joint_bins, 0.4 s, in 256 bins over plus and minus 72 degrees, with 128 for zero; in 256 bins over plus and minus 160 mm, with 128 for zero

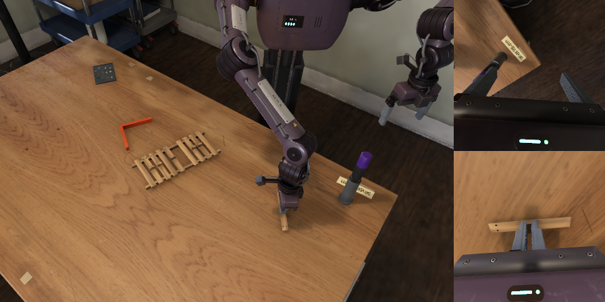R joints 79 0 -123 50 -57 12 54, 554 -42 26, 0 0 -100, -100 -5 0, 7. L joints -29 130 26 125 -61 22 163, 400 283 293, 0 -1 -100, -24 97 -1, 110. Torso joints 784. Base. Camera 1144 -218 964, -66 -1 -75, -2 100 1

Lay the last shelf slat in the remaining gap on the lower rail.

134 151 141 159 120 113 156 0 128 128 128 128 128 128 128 255 128 128 128 128
